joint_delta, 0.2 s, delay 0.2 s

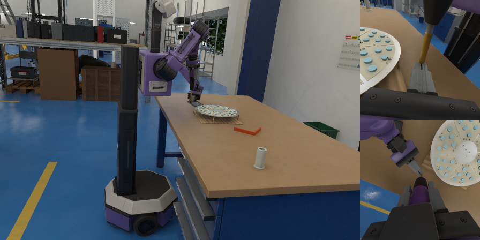R joints 144 -1 68 100 -24 -73 73, 361 114 260, 14 9 -99, 50 -87 0, 35. L joints 101 47 41 98 20 -83 75, 363 122 77, -55 -78 -30, -82 57 0, 2. Torso joints 685. Base. Camera -311 -1701 523, 30 91 -29, 95 -29 8

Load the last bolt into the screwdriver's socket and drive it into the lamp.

R566447457477577500678465 L500500500499502497501498 B500500500
